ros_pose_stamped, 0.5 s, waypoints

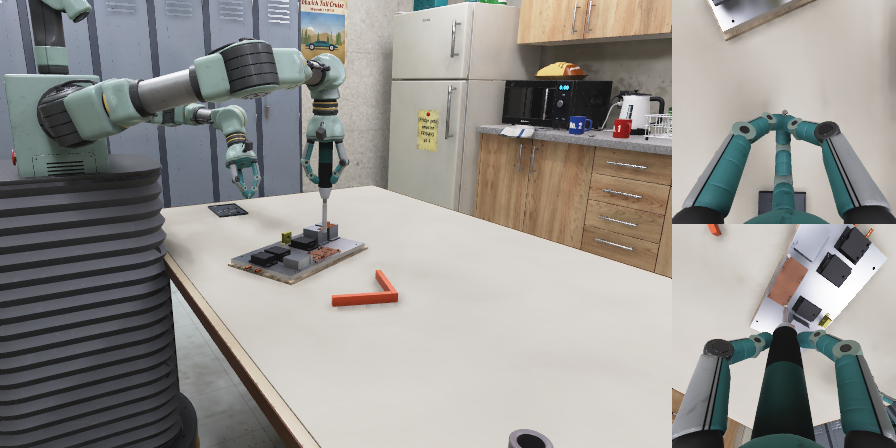R 567 -281 199, 2 1 -100, -42 91 0, 27, tips 0 -22 146, 20 13 146, -15 9 146. L 488 51 103, 0 -49 -87, -87 -43 25, 0, tips 0 4 145, 4 -1 145, -5 -4 146. Base. Camera -10 -1335 421, 48 83 -27, 87 -50 1
right_pose: {position: {x: 0.5668, y: -0.2806, z: 0.1992}, orientation: {x: -0.217, y: 0.976, z: 0.005, w: 0.009}}
right_gripper: {position: 0.0266}
right_thumb: {thumb_x: 0.0000, thumb_y: -0.0222, thumb_z: 0.1456}
right_index: {index_x: 0.0201, index_y: 0.0129, index_z: 0.1458}
right_middle: {middle_x: -0.0154, middle_y: 0.0090, middle_z: 0.1458}
left_pose: {position: {x: 0.4877, y: 0.0507, z: 0.1027}, orientation: {x: 0.838, y: -0.484, z: 0.126, w: 0.220}}
left_gripper: {position: 0.0000}
left_thumb: {thumb_x: 0.0000, thumb_y: 0.0039, thumb_z: 0.1451}
left_index: {index_x: 0.0042, index_y: -0.0012, index_z: 0.1452}
left_middle: {middle_x: -0.0053, middle_y: -0.0042, middle_z: 0.1458}
base: {forward: 0.0000, left: 0.0000, turn_left: 0.000}

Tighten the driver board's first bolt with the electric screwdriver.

right_pose: {position: {x: 0.5666, y: -0.2802, z: 0.2008}, orientation: {x: -0.217, y: 0.976, z: 0.004, w: 0.009}}
right_gripper: {position: 0.0116}
right_thumb: {thumb_x: 0.0000, thumb_y: 0.0074, thumb_z: 0.1281}
right_index: {index_x: -0.0154, index_y: -0.0082, index_z: 0.1180}
right_middle: {middle_x: 0.0191, middle_y: -0.0107, middle_z: 0.1160}
left_pose: {position: {x: 0.4871, y: 0.0365, z: 0.1049}, orientation: {x: 0.823, y: -0.500, z: 0.137, w: 0.230}}
left_gripper: {position: 0.0462}
left_thumb: {thumb_x: 0.0000, thumb_y: -0.0241, thumb_z: 0.1232}
left_index: {index_x: -0.0305, index_y: 0.0175, index_z: 0.1098}
left_middle: {middle_x: 0.0297, middle_y: 0.0170, middle_z: 0.1104}
base: {forward: 0.0000, left: 0.0001, turn_left: 0.000}
